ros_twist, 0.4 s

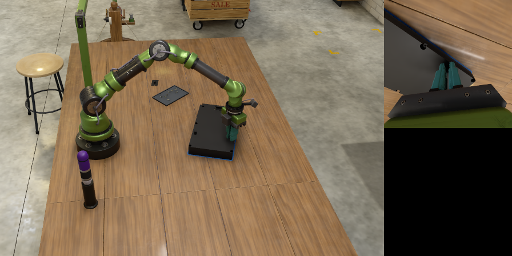R 524 -59 813, 1 1 -100, 49 -87 0, 11. Camera 143 -1389 1902, 13 78 -61, 99 -14 3

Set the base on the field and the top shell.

twist: {linear: {x: 0.001, y: 0.007, z: -0.002}, angular: {x: 0.00, y: 0.00, z: 0.00}}
gripper: {position: 0.000}
